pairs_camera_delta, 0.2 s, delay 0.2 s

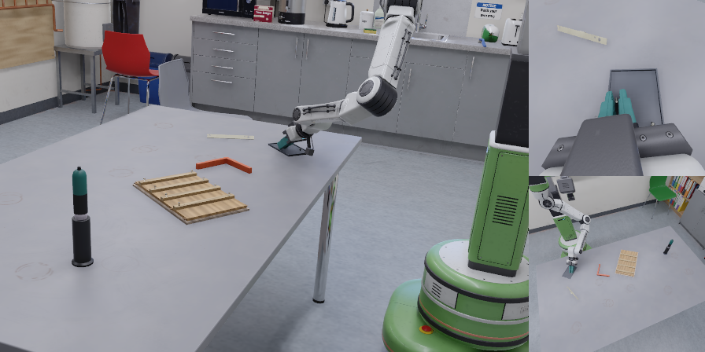R 69 -117 2289, -54 37 76, 76 -17 63, 12. Base. Camera 682, 7 -94 -34

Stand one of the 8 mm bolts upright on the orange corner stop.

position x=+0 y=+0 z=+0 rotation rx=-0.1 ry=+0.0 rz=-0.1 grip=-3
